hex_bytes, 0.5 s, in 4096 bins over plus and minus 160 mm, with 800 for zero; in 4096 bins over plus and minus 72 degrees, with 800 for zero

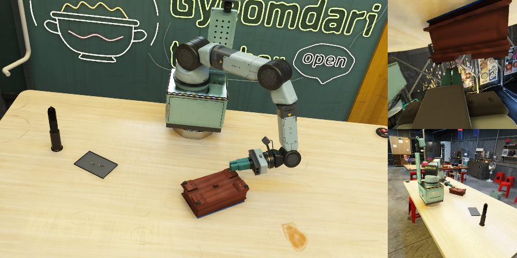R 247 1047 1138, -97 17 -17, 17 0 -99, 6. Camera 1917, 6 61 79, 100 -9 0

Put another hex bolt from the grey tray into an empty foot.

8307EA808800800800FF7
